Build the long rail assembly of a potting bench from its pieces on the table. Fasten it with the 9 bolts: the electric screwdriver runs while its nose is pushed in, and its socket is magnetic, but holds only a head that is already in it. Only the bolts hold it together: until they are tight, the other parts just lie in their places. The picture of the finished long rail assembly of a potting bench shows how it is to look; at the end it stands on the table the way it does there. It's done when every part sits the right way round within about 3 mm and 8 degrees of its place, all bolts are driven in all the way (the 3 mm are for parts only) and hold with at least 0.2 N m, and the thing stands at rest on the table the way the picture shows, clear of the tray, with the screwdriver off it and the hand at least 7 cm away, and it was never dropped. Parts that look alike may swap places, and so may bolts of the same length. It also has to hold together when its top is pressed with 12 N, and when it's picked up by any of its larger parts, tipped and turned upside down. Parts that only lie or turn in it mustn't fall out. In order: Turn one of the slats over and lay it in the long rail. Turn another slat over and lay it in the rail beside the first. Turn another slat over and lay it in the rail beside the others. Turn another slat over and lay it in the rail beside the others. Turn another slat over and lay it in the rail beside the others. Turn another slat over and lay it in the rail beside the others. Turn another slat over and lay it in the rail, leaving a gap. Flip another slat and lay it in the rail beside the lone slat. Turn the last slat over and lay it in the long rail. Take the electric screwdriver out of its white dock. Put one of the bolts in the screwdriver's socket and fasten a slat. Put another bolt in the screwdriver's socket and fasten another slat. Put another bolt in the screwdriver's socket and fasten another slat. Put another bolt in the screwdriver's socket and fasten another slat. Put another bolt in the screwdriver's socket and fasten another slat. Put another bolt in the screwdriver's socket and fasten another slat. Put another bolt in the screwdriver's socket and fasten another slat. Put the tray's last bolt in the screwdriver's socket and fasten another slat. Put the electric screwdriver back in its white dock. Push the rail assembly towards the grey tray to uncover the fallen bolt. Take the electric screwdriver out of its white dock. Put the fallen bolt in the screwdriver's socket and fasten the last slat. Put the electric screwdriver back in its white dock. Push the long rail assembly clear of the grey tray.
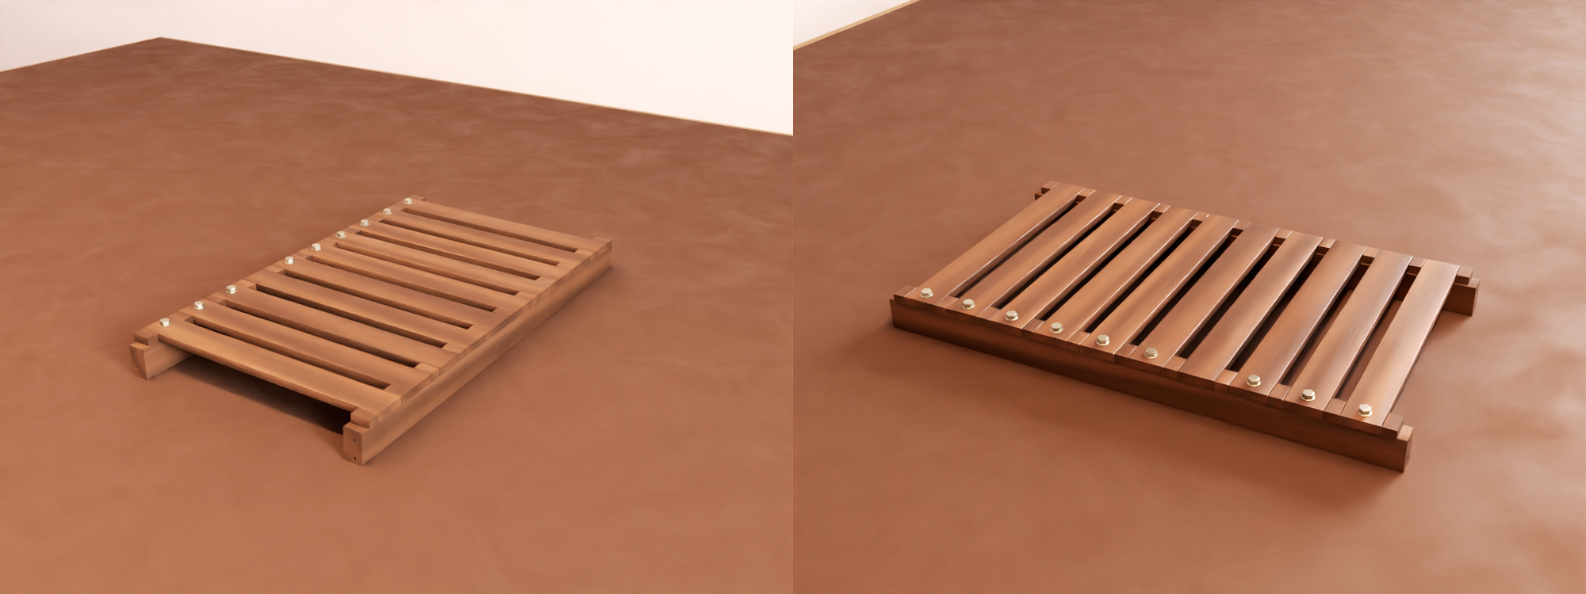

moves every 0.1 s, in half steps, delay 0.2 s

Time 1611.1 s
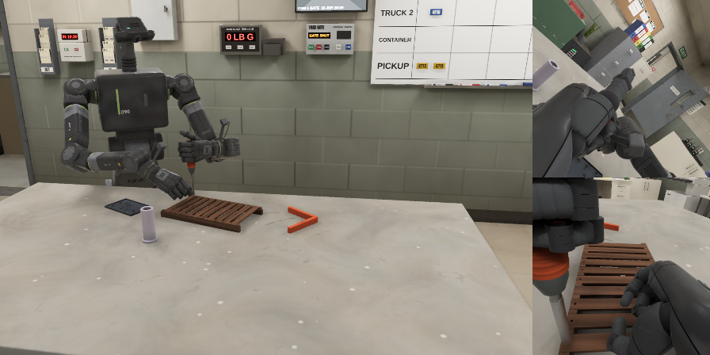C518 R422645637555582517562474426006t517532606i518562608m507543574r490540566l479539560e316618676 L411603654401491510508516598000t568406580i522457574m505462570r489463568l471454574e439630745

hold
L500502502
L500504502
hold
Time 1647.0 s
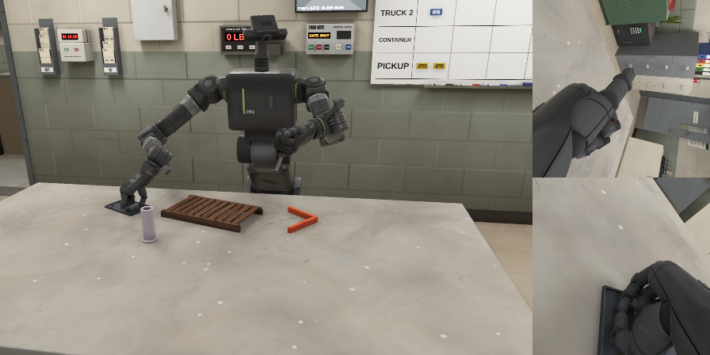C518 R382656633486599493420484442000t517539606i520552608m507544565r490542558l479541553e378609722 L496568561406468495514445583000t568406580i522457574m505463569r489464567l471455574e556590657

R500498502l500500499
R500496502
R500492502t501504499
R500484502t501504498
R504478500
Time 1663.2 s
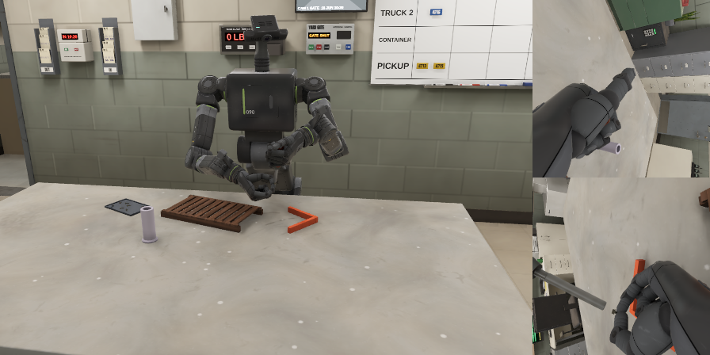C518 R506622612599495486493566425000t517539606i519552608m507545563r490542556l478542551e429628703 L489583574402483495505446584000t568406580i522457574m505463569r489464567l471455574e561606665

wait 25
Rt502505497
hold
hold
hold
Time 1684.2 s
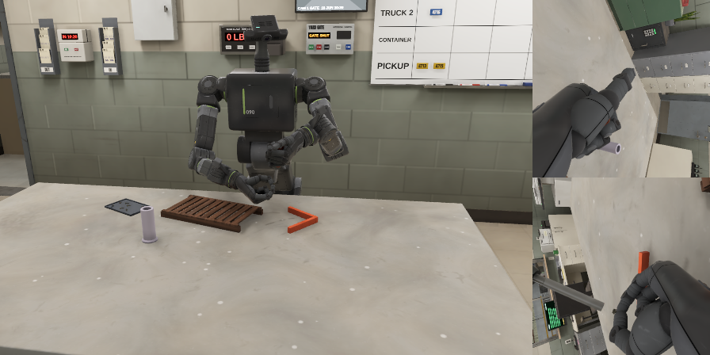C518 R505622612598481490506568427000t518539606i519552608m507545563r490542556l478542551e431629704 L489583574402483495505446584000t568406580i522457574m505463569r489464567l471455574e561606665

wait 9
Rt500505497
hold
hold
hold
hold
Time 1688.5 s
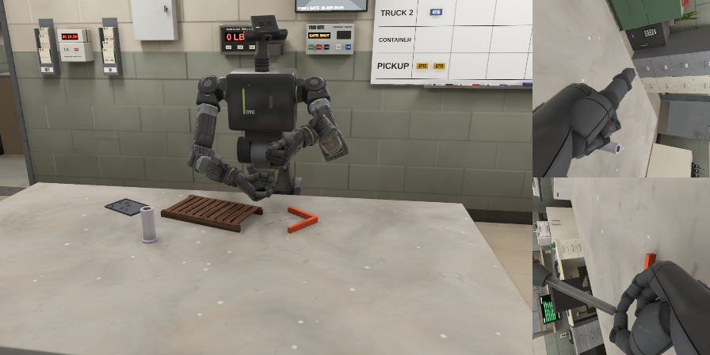C518 R505619610598483495508568427000t518539606i519552608m507545563r490542556l478542551e431625699 L489583574402483495505446584000t568406580i522457574m505463569r489464567l471455574e561606665

R499502508
R499504510 Lr500499496
R499506512
R497508512
R497506510
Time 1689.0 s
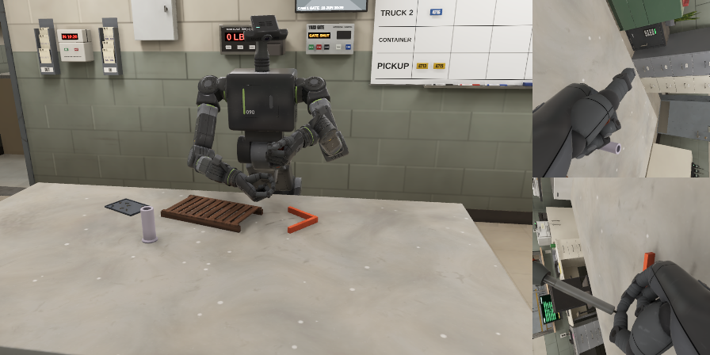C518 R506619611598483495508568427000t518539606i519552608m507545563r490542556l478542551e431626700 L489583574402483495505446584000t568406580i522457574m505463569r489464567l471455574e561606665

R497502506t500503499i501495498
R498500504
hold
Rt500504498
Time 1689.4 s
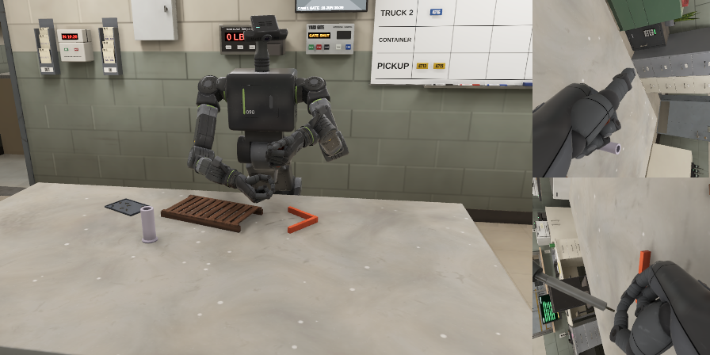C518 R505621612598483495508568427000t518540605i519551608m507545563r490542556l478542551e431627701 L489583574402483495505446584000t568406580i522457574m505463569r489464567l471455574e561606665

Rt500505498i501496497
hold
hold
hold
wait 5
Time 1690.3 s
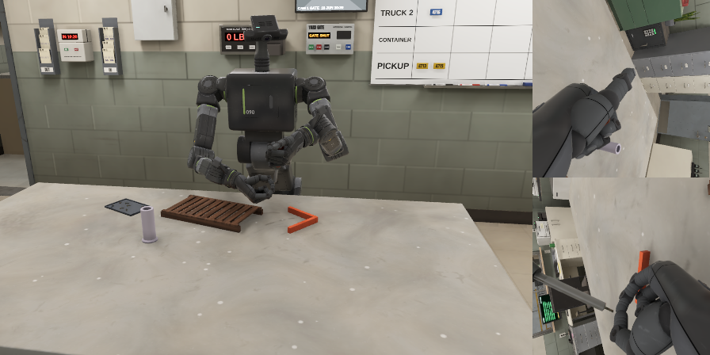C518 R505621612598483495508568427000t518540606i520551608m507545563r490542556l478542551e431627702 L489583574402483495505446584000t568406580i522457574m505463569r489464567l471455574e561606665

hold
hold
hold
hold
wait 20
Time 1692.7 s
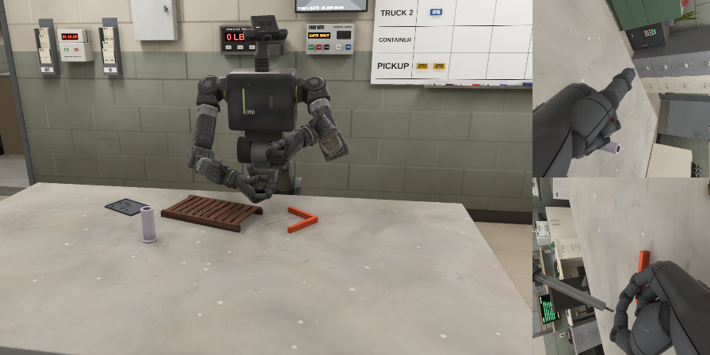C518 R505621612598483495508568427000t518540606i520551608m507545563r490542556l478542551e431627702 L489583574402483495505446584000t568406580i522457574m505463569r489464567l471455574e561606665

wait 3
R493504509498500502500t500504498m500500501
R480514520t500501499i500500499m500499505r500500502l501498502
R461520526491496509500t500497500i499505500m499499506r500498507l500499504 L493498511
R443514525484492518500t500496500i499507500m499498508r500498509l500498505 L483498524496504500500
R433504520477492523500i499506500m500499507 L467500542490508501500
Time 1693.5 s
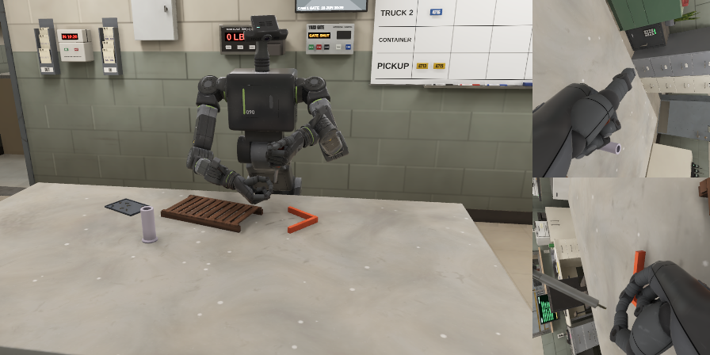C518 R503624615599485495507567426000t518540606i520551608m507544566r490542557l478540552e430628703 L489583574402483495505446584000t568406580i522457574m505463569r489464567l471455574e561606665

R431502518475490527500t500497500i499504500m500500505r500500504l500500502 L451502561486512502500
R433502520473490527500l501500502 L439502575483514504500
R433500522473490527500e442488511 L436500581481516504500
R435500525475490527500t500499500l501500502 L436500583479516504500
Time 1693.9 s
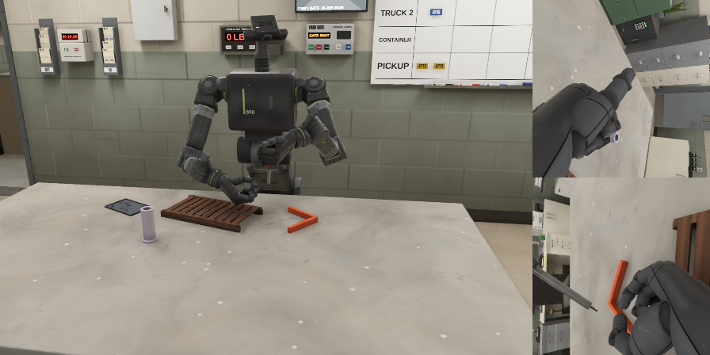C518 R489627619600502502501555416000t518536606i519558608m506543574r490540566l478540557e420629707 L482584584402481502511453588000t568406580i522457574m505463569r489464567l471455574e560611668

R435500523475490527500i500501500 L434502583479516504500
R435502523475490527500t500499500 L432504581479518504500
R437502523475490527500l500500501 L434500579479516504500e494518519
R437500523473490527500t500499500 L436498579481516504500e503512512
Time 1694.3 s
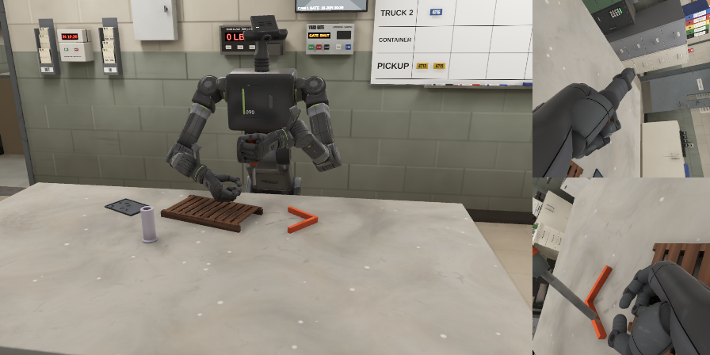C518 R475630624597523507498538407001t518535606i519559608m506544574r490540566l479539559e408626710 L468585601403480516522467592000t568406580i522457574m505463569r489464567l471455574e556619675

R437500523475490527500 L441498578481516504500e499510512
R437502523475490527500t500499501i500501500 L441500578481516504500e495510509
R435500523475490527500 L438498581479516504500e502500500
R437502525474490529500t500499500i499501500 L436500581480516502500e498498498
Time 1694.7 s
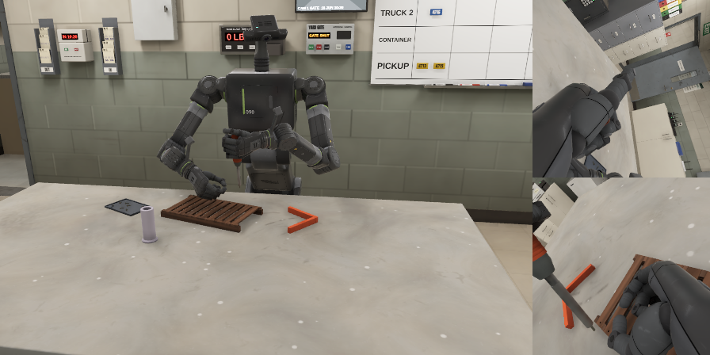C518 R461632628590543507499519402003t518534606i519560608m506544574r490540566l479539560e399624714 L455585618407480529533481592000t568406580i522457574m505463569r489464567l471455574e555623678

R439498525475490527500t500499500 L439496577479516504500e493492491
R441500525475490527500t500499500i500501500 L437496577481516504500e493488487
R441502523475490527500i500501500 L439498577481516504500e489488487
R439500523475490527500t500499500i500501500 L438498579479516504500
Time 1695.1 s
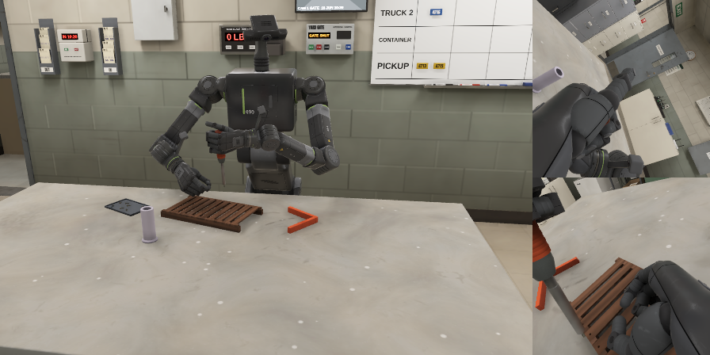C518 R446634632579561503504501400004t518533606i518561608m506544574r490540566l479539560e390621720 L442586634411482543544495590000t568406580i522457574m505463569r489464567l471455574e554623678

R441502525475490527500 L438502579479516504500
R443506525475490527500t500499500i500501500 L443510574482514502500
R443514525475490527500 L452524565484512502500
R455526519481492522500 L471536543488508503500
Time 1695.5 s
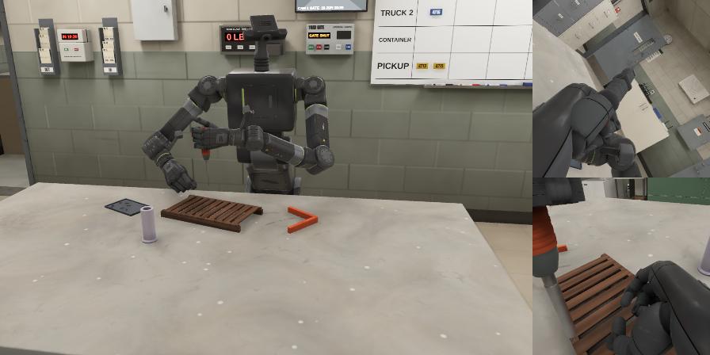C518 R432637636565575495512483402006t518532606i518562608m506544574r490540566l479539560e383618728 L428587651417487555554509584000t568406580i522457574m505463569r489464567l471455574e549623678

R479538512489496511500 L488540521
R495536505 L499534506498502500500
R502518502 L504514500
hold
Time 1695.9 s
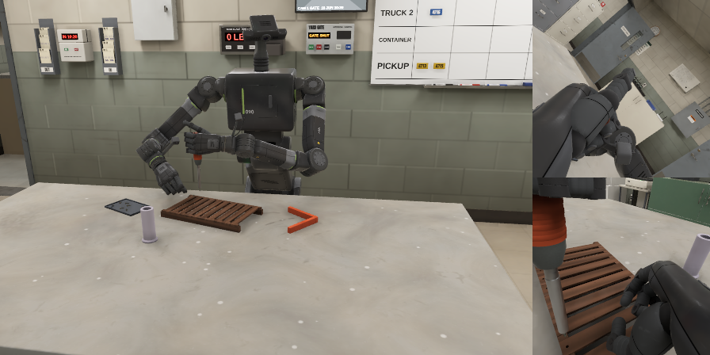C518 R423644639556582489519474405006t518532606i518563608m506544574r490540566l479539560e379617735 L422595659420489559558515580000t568406580i522457574m505463568r489464567l471455574e543627682

hold
hold
hold
hold
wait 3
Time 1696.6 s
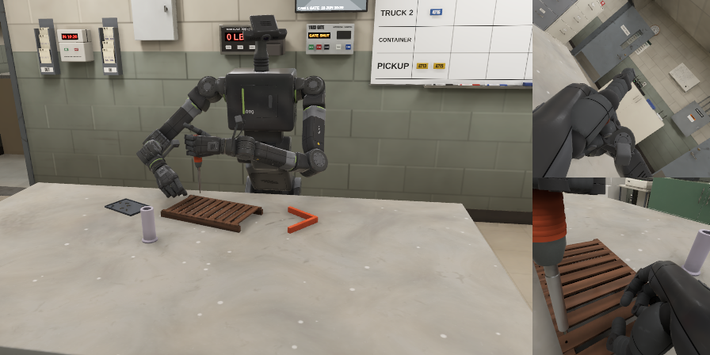C518 R423645639556582489519474405006t518532606i518563608m506544574r490540566l479539560e380618735 L423596658421489560558515580000t568406580i522457574m505463568r489464567l471455574e543627683

hold
hold
hold
hold
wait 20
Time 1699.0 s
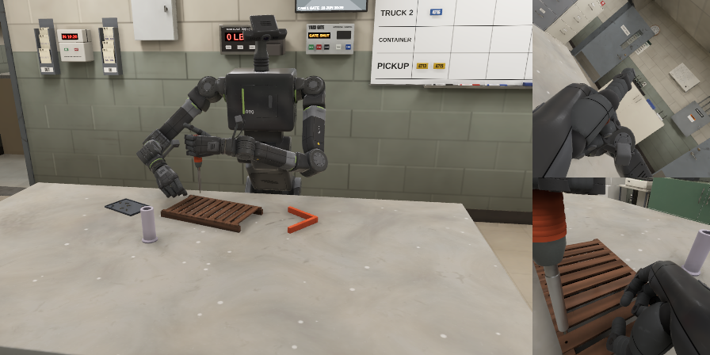C518 R423645639556582489519474405006t518532606i518563608m506544574r490540566l479539560e380618735 L423596658421489560558515580000t568406580i522457574m505463568r489464567l471455574e543627683

hold
hold
hold
hold
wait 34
